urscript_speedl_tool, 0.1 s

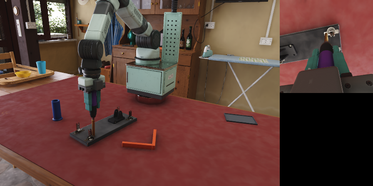R -181 324 761, -2 100 -2, -63 -3 -77, 30. Camera 1240, 1 33 94, 100 -2 0

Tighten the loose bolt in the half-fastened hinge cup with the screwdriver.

speedl(in_tool([0.000, 0.008, 0.004, 0.09, 0.02, 0.00]), a=5)
rq_move(254)
